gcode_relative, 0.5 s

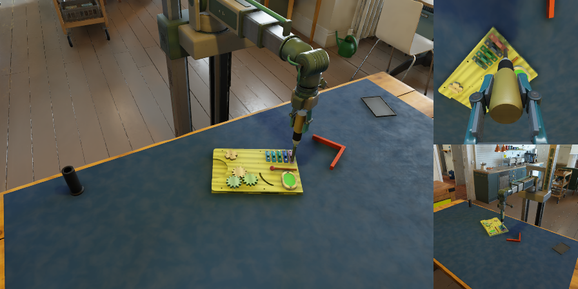R 690 14 191, 1 0 -100, 94 34 1, 34. Base. Camera 1320 -602 872, -66 33 -67, 45 90 0

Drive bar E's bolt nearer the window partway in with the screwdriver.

G91 G1 X0.0 Y0.0 Z0.0 A0.0 B0.0 C0.0 S24.5
